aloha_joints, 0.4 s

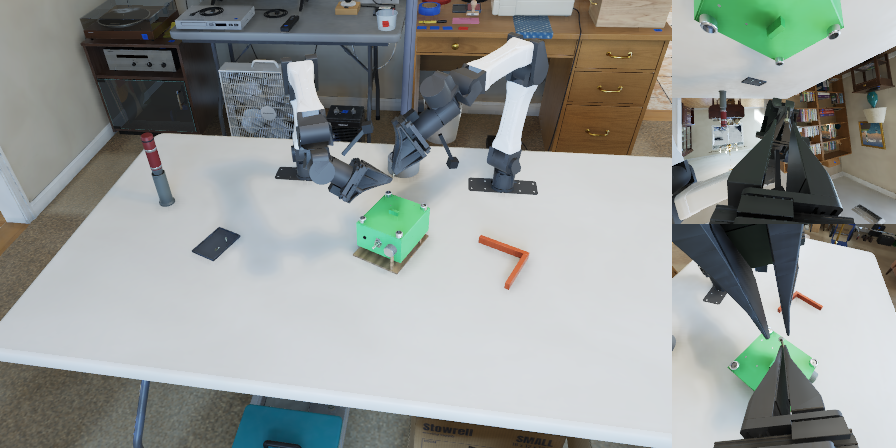R joints 20 16 89 57 36 93, 369 -13 221, -11 82 -56, 92 30 26, 1. L joints 40 -8 102 30 71 -30, 354 9 240, 39 -75 -53, 92 30 25, 20. Camera 1448 96 979, -75 -17 -64, -18 98 -5
[0.695, -0.134, 1.780, 0.524, 1.238, -0.520, 0.27, 0.351, 0.277, 1.560, 0.997, 0.630, 1.624, 0.02]

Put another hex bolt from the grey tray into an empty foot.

[0.696, -0.134, 1.780, 0.524, 1.238, -0.520, 0.27, 0.353, 0.277, 1.566, 0.993, 0.630, 1.633, 0.00]
